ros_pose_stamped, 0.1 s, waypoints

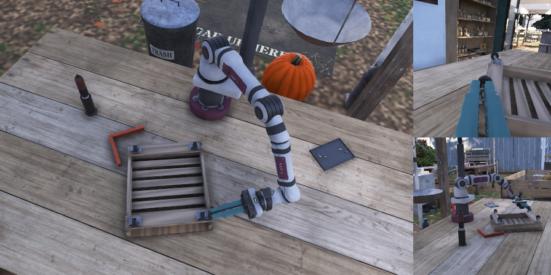R 471 173 94, 59 -81 -3, -81 -59 -1, 6. Camera 806 200 986, -54 -13 -83, -33 94 7
pose: {position: {x: 0.4708, y: 0.1729, z: 0.0936}, orientation: {x: 0.640, y: -0.328, z: 0.621, w: 0.313}}
gripper: {position: 0.0061}

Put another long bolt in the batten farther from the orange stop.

pose: {position: {x: 0.4724, y: 0.1715, z: 0.0907}, orientation: {x: 0.641, y: -0.331, z: 0.620, w: 0.306}}
gripper: {position: 0.0004}
